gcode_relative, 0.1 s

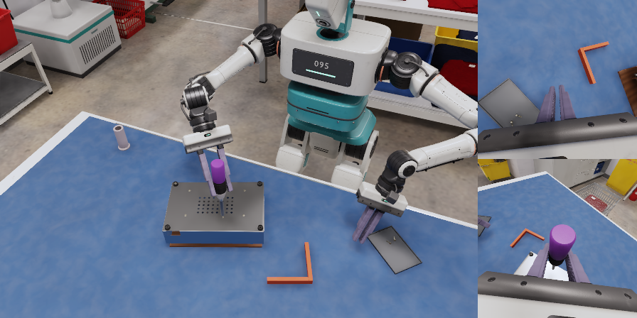R 658 -82 267, 47 53 -71, 75 -66 1, 36. L 498 282 78, 41 -18 -89, 26 -92 30, 10. Base. Camera 1268 360 1111, -61 -38 -70, -49 87 -5

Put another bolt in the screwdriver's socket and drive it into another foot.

T1 G91 G1 X10.8 Y-18.7 Z-0.2 A0.0 B0.0 C0.0 S0.4
T2 G91 G1 X-10.0 Y11.5 Z-2.5 A0.4 B4.4 C6.5 S10.0
